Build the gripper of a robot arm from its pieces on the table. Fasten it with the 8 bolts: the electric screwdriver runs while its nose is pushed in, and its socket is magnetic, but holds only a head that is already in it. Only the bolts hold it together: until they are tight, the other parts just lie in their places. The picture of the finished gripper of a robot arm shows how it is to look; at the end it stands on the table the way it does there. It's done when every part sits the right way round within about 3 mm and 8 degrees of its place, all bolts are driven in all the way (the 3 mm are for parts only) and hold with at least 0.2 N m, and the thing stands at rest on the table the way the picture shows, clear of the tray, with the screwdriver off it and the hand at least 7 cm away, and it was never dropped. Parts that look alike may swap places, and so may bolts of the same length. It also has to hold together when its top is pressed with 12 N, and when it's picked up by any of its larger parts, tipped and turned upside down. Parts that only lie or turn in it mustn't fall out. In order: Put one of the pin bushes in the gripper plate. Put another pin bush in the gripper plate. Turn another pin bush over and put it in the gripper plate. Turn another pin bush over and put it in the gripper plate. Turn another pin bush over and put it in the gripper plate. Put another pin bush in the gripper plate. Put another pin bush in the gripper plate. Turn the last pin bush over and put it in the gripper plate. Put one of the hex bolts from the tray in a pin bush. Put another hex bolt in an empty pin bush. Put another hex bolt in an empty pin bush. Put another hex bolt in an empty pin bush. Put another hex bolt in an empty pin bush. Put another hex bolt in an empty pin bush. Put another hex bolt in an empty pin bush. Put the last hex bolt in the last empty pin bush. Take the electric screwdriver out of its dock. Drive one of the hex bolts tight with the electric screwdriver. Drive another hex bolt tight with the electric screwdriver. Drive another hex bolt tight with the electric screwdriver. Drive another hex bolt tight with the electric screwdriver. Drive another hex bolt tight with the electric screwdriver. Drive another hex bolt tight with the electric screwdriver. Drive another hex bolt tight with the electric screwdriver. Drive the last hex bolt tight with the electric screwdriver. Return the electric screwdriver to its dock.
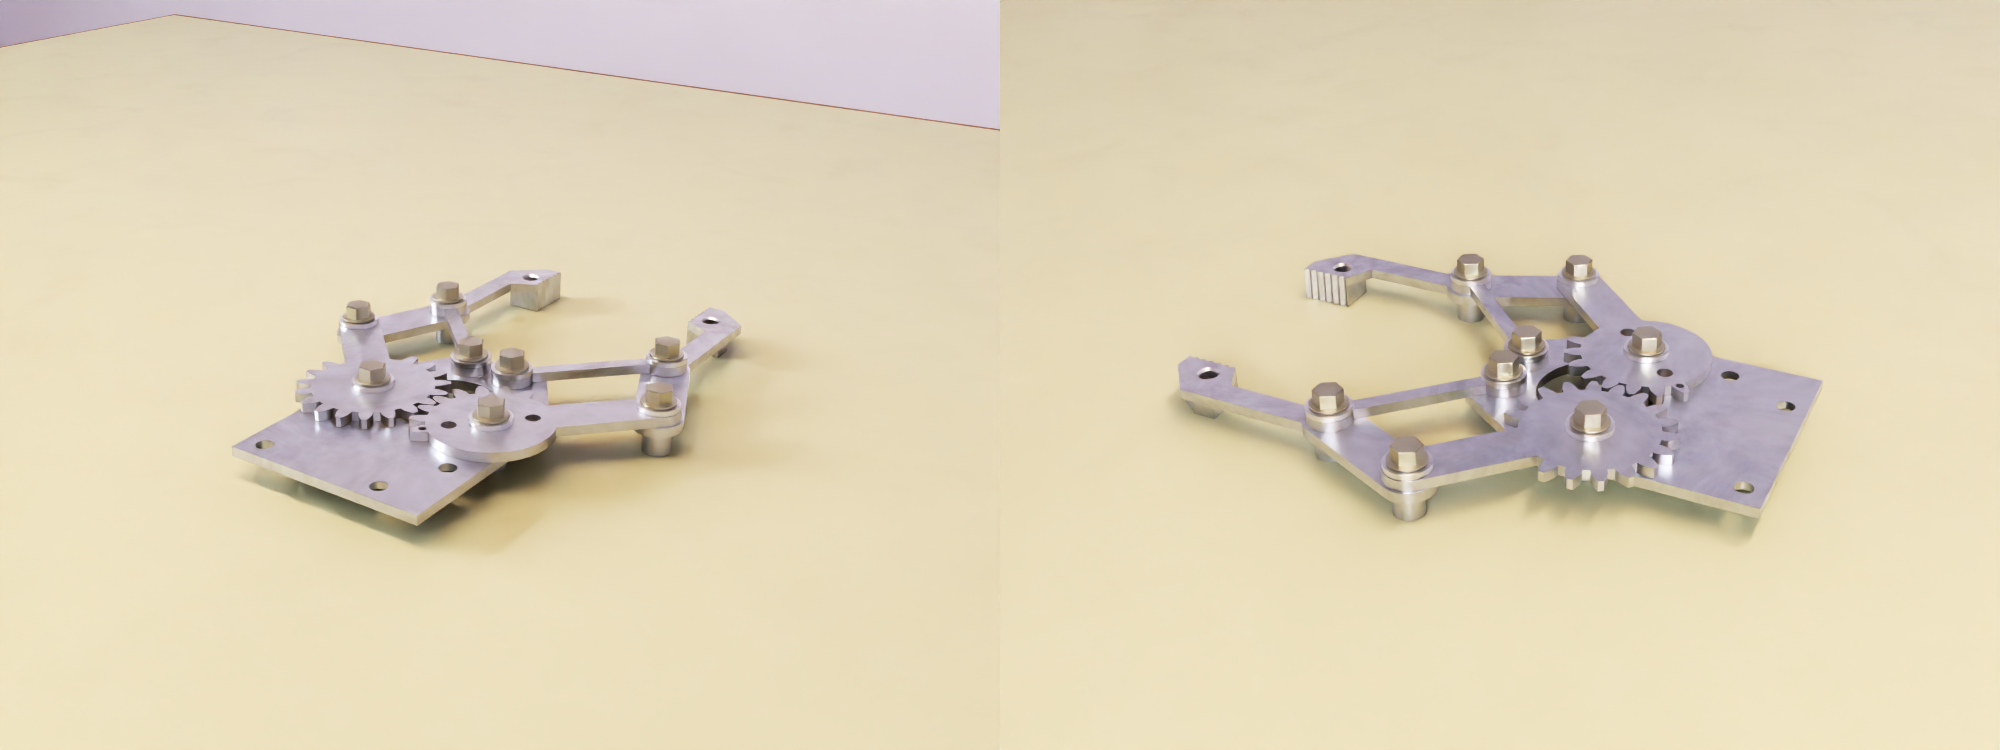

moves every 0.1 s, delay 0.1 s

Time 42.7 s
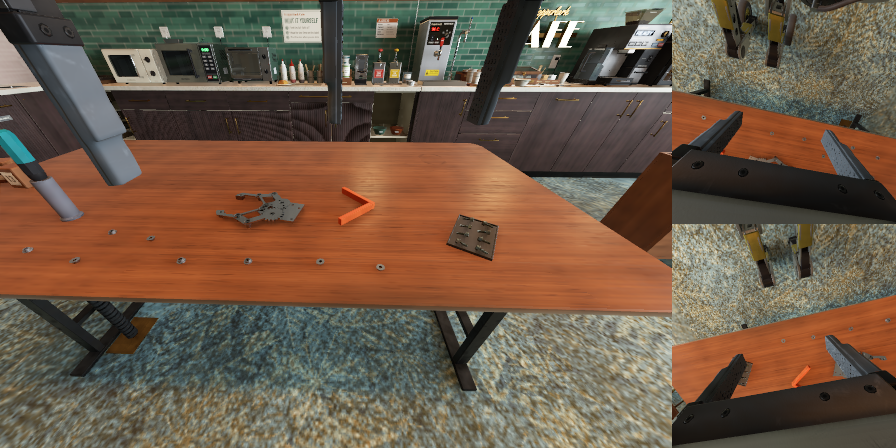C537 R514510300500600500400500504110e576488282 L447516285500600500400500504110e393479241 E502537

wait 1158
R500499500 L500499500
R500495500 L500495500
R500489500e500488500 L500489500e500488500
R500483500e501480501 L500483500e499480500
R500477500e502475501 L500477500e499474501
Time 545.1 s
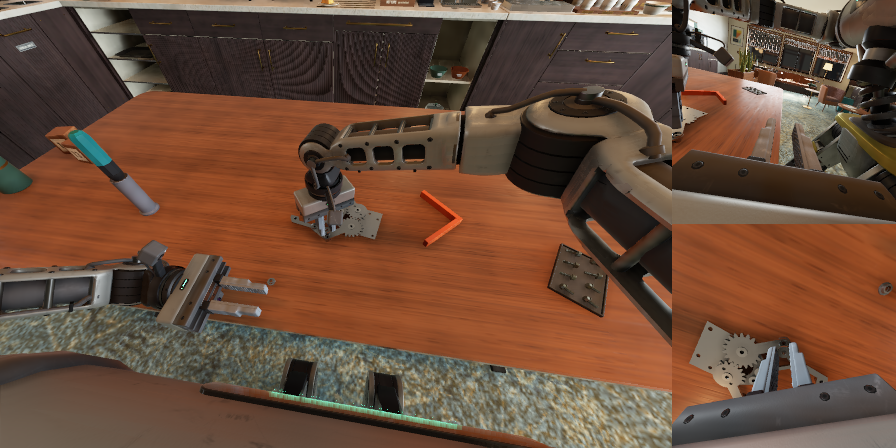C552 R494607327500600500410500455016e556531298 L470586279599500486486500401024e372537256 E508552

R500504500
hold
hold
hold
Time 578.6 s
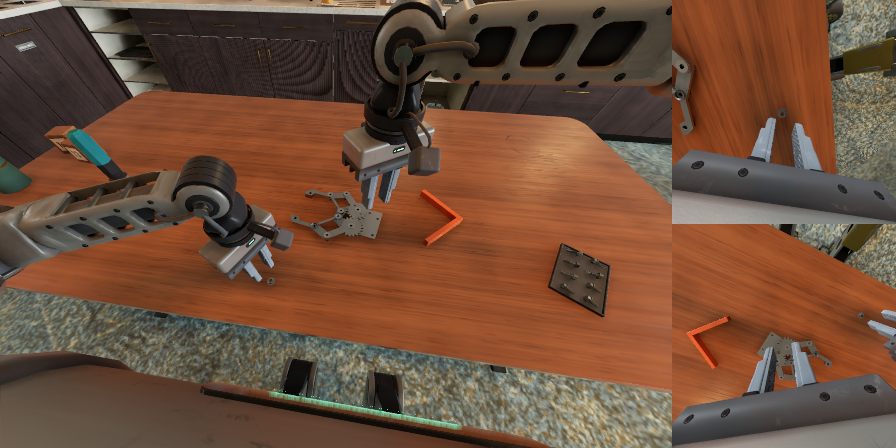C552 R519564313500600500410500456023e589505286 L463603299503600500445501416024e392557284 E508552

R528463484 L500513500
R523470487 L500508500
R518479490 L500505499
R513486494 L500503500
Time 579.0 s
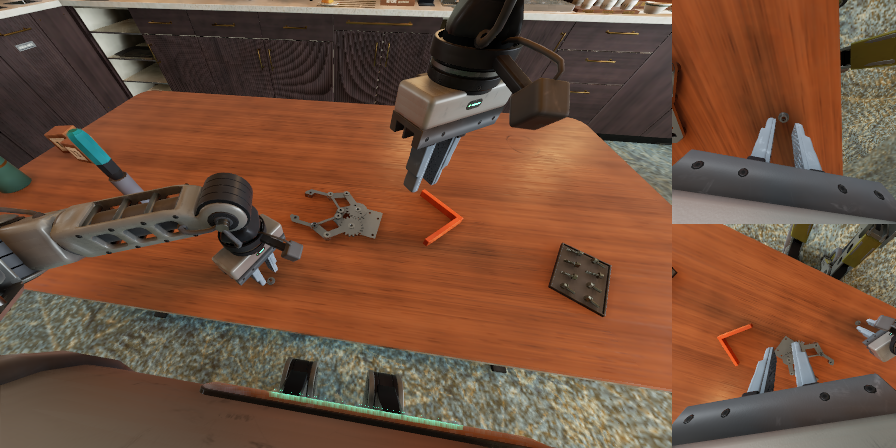C552 R531549307500600500410500455023e598500278 L463608299500600500445500417024e393558284 E508552

R509490497
R506493498
R504496498
R502498499
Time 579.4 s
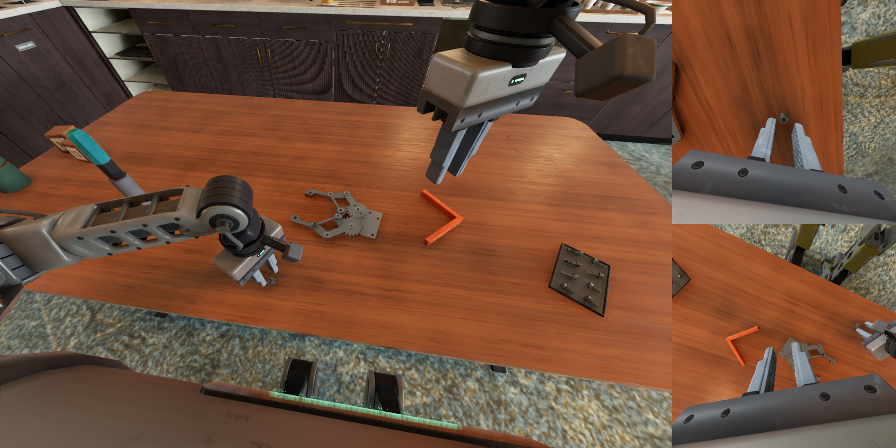C552 R534545305500600500410500455023e600499276 L463608299500600500445500417024e393559284 E508552

hold
hold
hold
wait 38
L500501500500500500491
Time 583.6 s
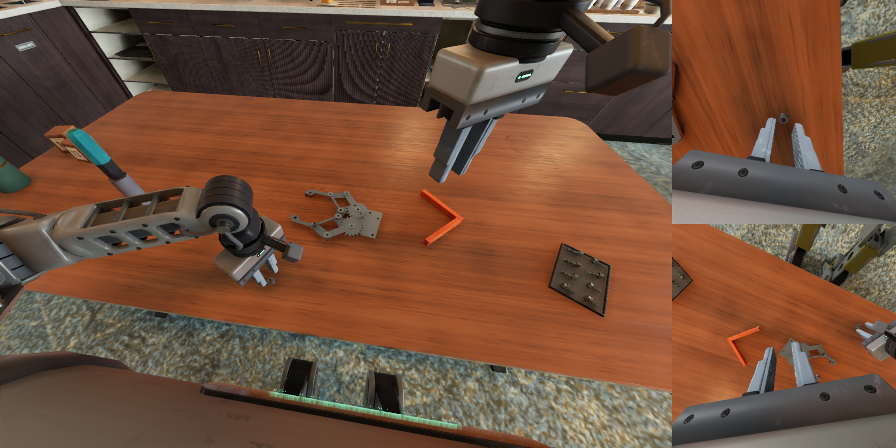C552 R535545305500600500410500455023e600499276 L463608299500600500445500417024e393558284 E508552

L500507500
L500514500
L500513500
L500509500
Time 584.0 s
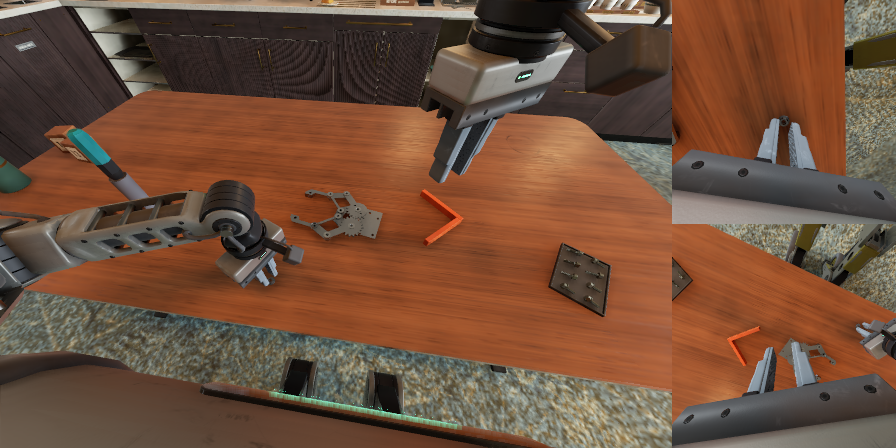C552 R535545305500600500410500455023e600499276 L463612299500600500445500417015e393560283 E508552

L500506500
L500504500
hold
hold
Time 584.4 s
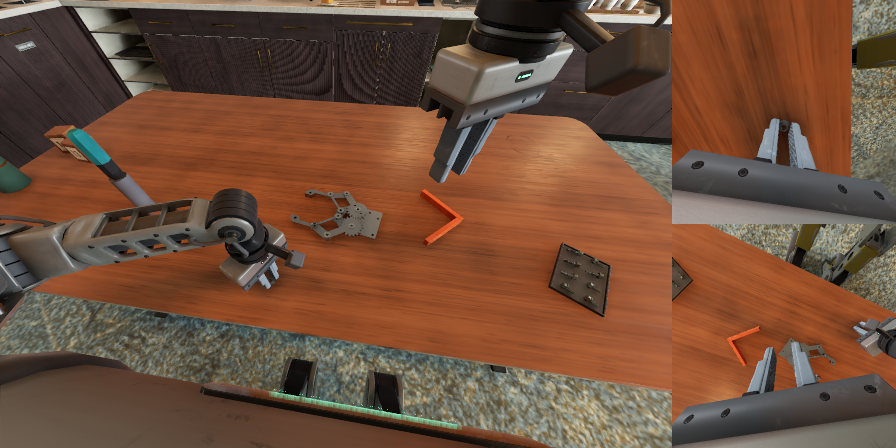C552 R535545305500600500410500455023e600499276 L463614300500600500445500417015e393560282 E508552

hold
L500501500500500500485
hold
hold
hold
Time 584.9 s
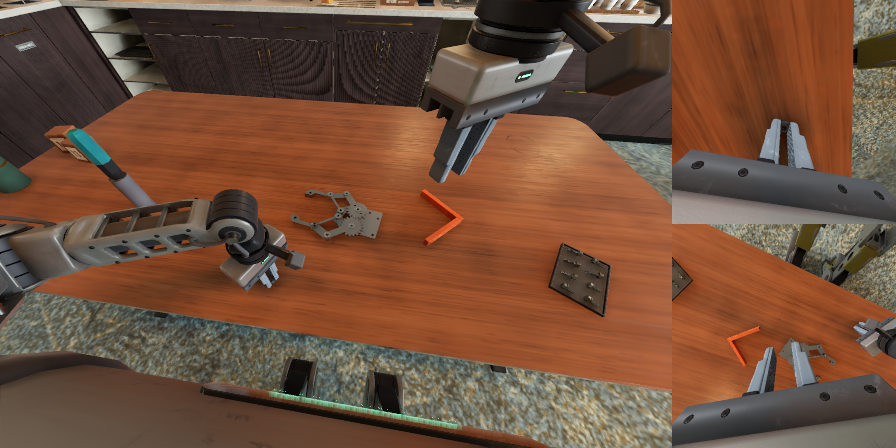C552 R535545305500600500410500455023e600499276 L463614300500600500445500417011e393560282 E508552

hold
hold
hold
hold
hold
hold
hold
hold
hold
L500500500
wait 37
R500501500499501501500 L500497500
R499505499496504503500 L501488500
R499509498492508505500 L502477502500499499500
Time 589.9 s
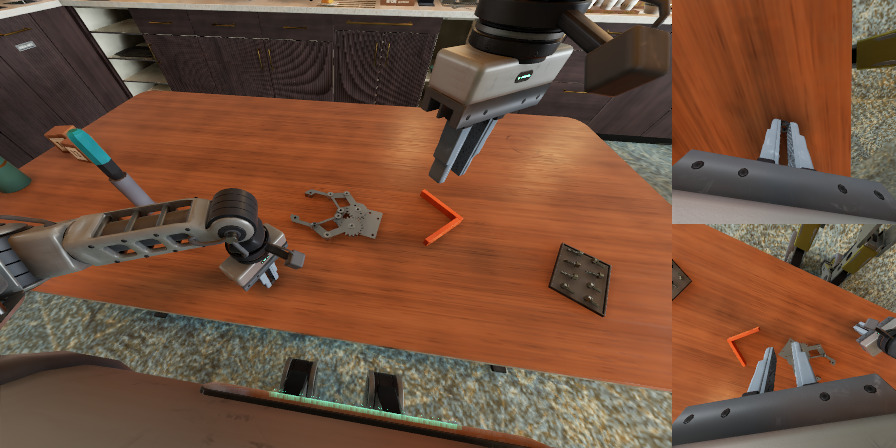C552 R534547305497600496409495459023e600500276 L463611300501600500445500417011e393560283 E508552

R499512497488513508500 L506466508498499496500
R497514497485516511500 L512462516496498491500
R496516497484517512500e510517497 L520471527494496483500
R496517497484518511500 L526482535492495478500
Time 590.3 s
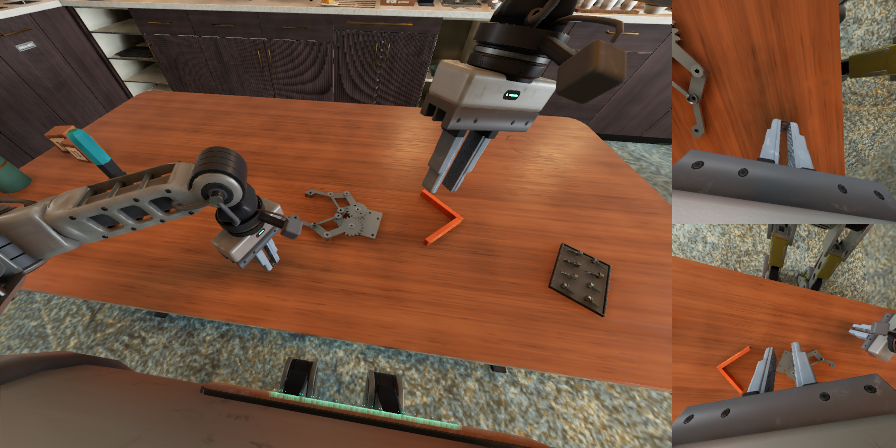C552 R533553303478595477404474485023e604506276 L470597308519598493449504414011e393555286 E508552

R495516498484518511500 L528490539491494476500
R496516498484518512500 L530494537491494475500
R496516498483518512500 L531496531491494475500
R496515498483518512500 L532495524492494475500
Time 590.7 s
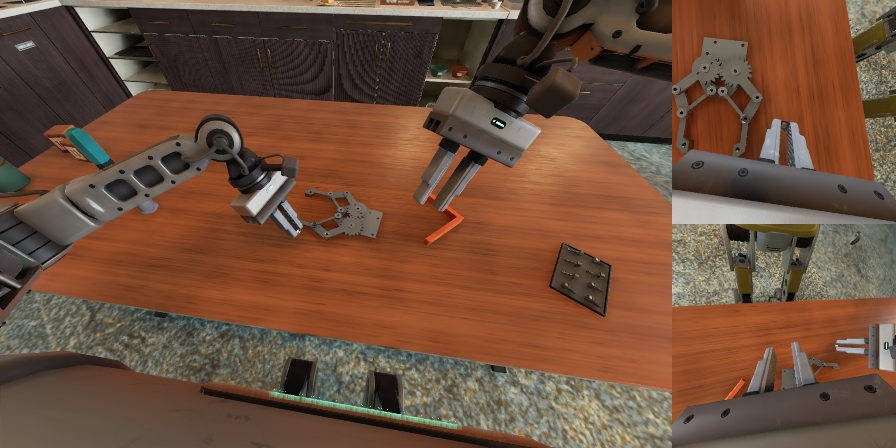C552 R531559302454581464411458520023e608516274 L483594323554583483459508409011e397559288 E508552

R496515499484518512500 L533494516492494475500
R497515499484518512500 L535493507491494475500
R497515500484518512500e511519487 L536493498491494475500
R498515501484518512500 L536493489491494475500e509523486
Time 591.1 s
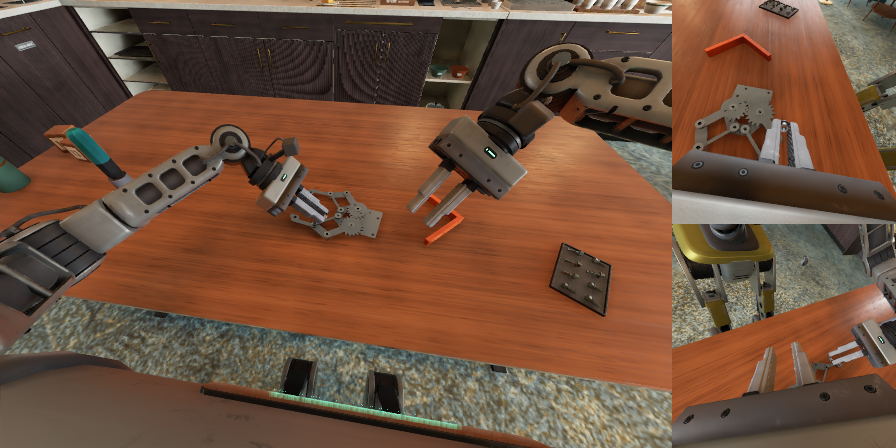C552 R530565302433564462427453549023e613525269 L497590325579558480469509405011e403568286 E508552

R498514501484518512500 L537492480491494475500
R498514501483518512500 L537491473491494476500
R497514501483518511500 L536493471491495477500
R497513502484518511500 L532493474493495479500
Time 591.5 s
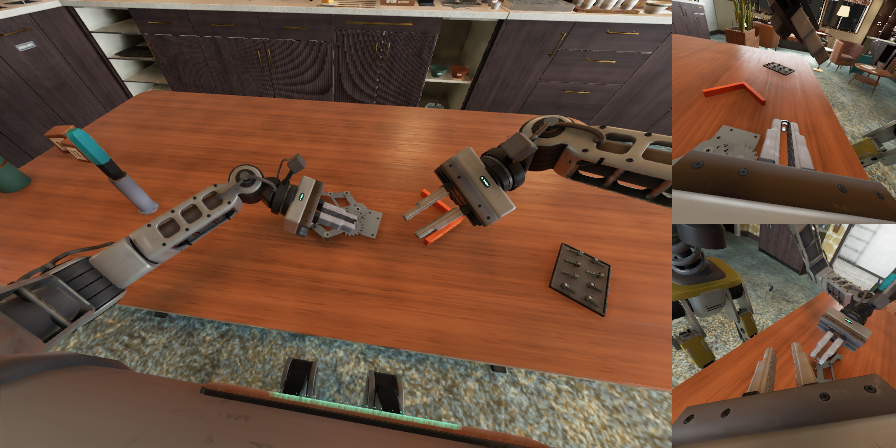C552 R528572303412538471456460581023e617534262 L514587313596519482481504402011e407580276 E508552

R498514502484518512500 L525494481494496484500
R498514503484518512500 L517495486496497489500
R499515504484518512500 L511496491497498492500
R500515504484518512500 L507498494498499495500
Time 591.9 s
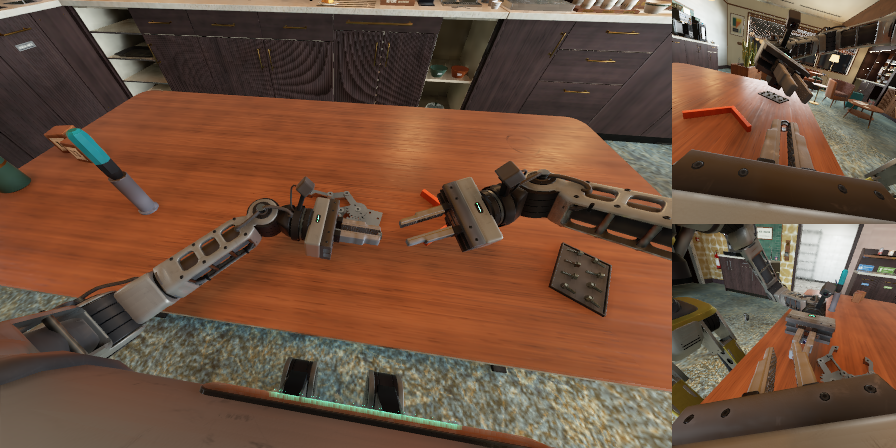C552 R528579304402516490487477596023e620542255 L521585308599503485485500401011e413588268 E508552

R500514504485517511500 L505499496499500497500
R500512503486515509500 L503499497499500498500
R500509502489511507500
R500506502493508506500
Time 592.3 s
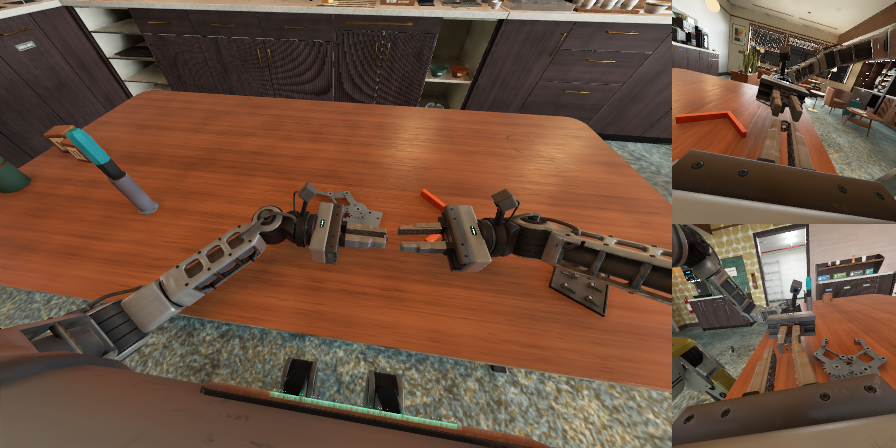C552 R528583306400503509508495600023e620549249 L522585307599500486486500401011e414589267 E508552

R500504501495506504500
R500503501497504502500
R500502501498502501500
R500502501499501501500
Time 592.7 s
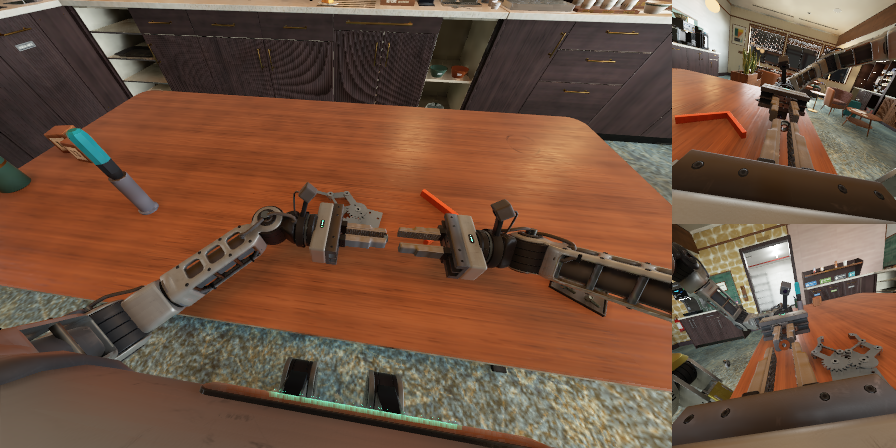C552 R528584306401500514514500599023e620550247 L522585307599500486486500401011e414589267 E508552

hold
hold
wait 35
R497500500
R490500500
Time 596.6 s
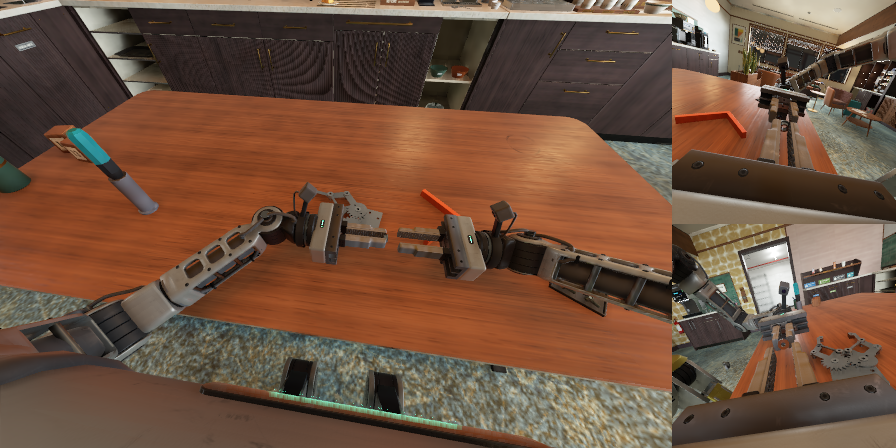C552 R527585306401500514514500599023e620551248 L522585307599500486486500401011e414589267 E508552

R487500501
R489499501
R493499501
R496500501
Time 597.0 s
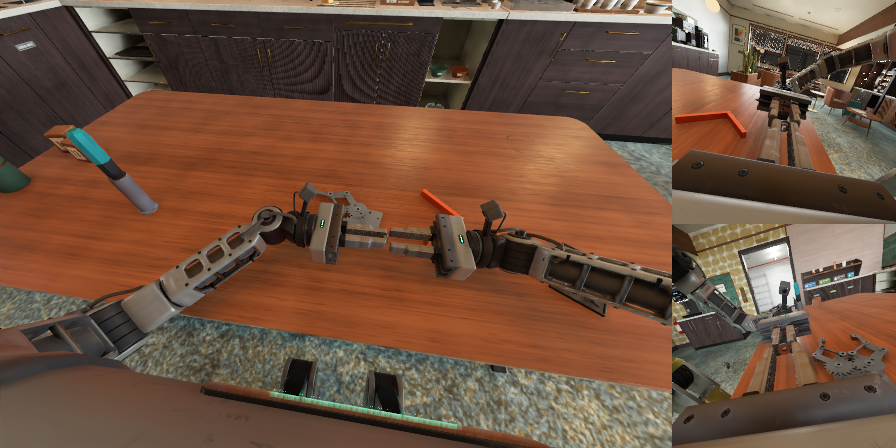C552 R523584307401500514514500599023e619552249 L522585307599500486486500401011e414589267 E508552

hold
R499500501
R499500500
Re500497502
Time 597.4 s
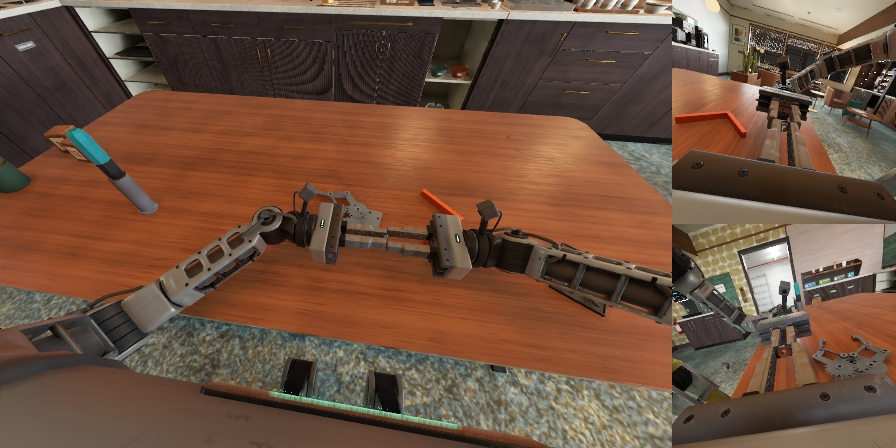C552 R522584307401500514514500599023e619553250 L522585307599500486486500401011e414589267 E508552

R500500500500500500477
hold
R500501500
hold
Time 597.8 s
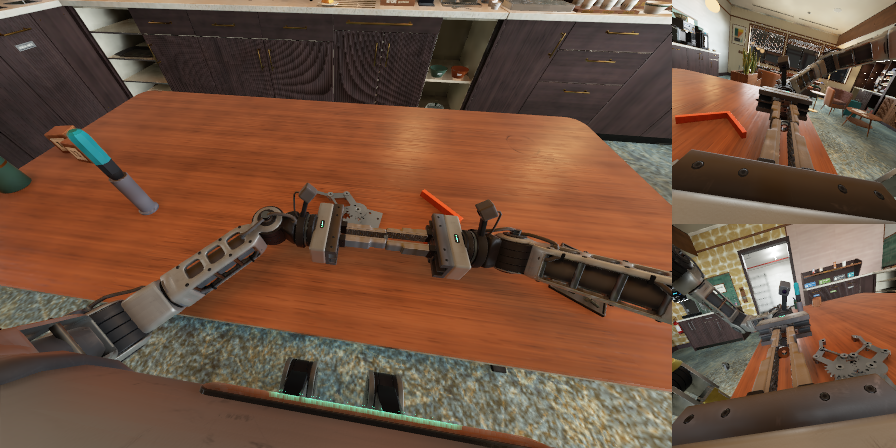C552 R522585307401500514514500599017e619552250 L522585307599500486486500401011e414589267 E508552

hold
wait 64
L500500500500500499515
L500500500500500499511
hold
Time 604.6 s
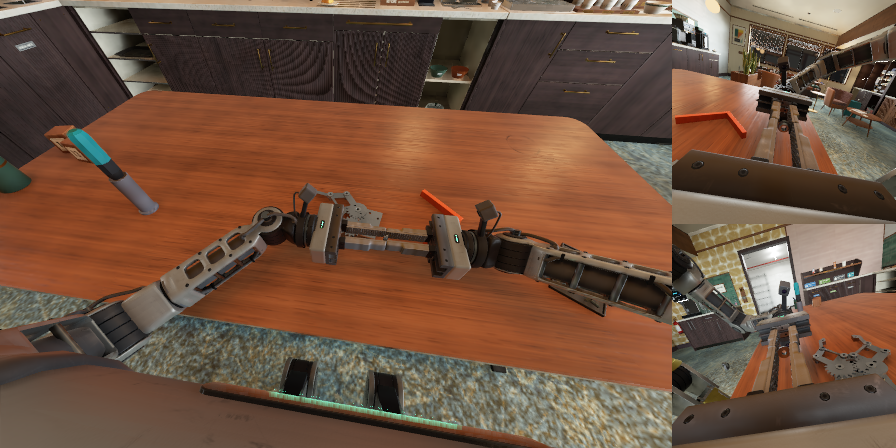C552 R522585307401500514514500599017e618552250 L522585307599499486486500401022e414589267 E508552

hold
L495500500
L485501501
L473502503501500502500
